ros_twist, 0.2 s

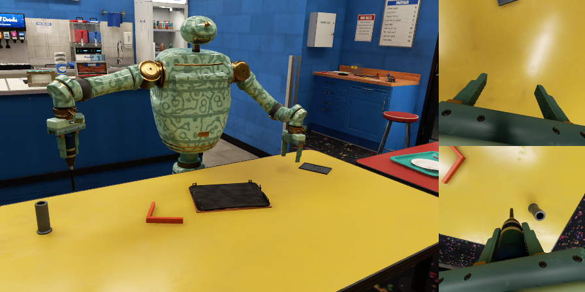R 392 -643 265, 0 0 -100, 50 -87 0, 36. L 399 341 102, 0 -7 -100, 100 1 0, 87. Base. Camera 1609 -819 661, -81 51 -30, 52 85 3

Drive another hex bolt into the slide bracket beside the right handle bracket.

right_twist: {linear: {x: 0.000, y: 0.000, z: 0.000}, angular: {x: 0.00, y: 0.00, z: 0.00}}
right_gripper: {position: 0.000}
left_twist: {linear: {x: 0.000, y: 0.000, z: 0.000}, angular: {x: 0.00, y: 0.00, z: 0.00}}
left_gripper: {position: 0.087}
cmd_vel: {linear: {x: 0.000, y: 0.226}, angular: {z: -0.01}}
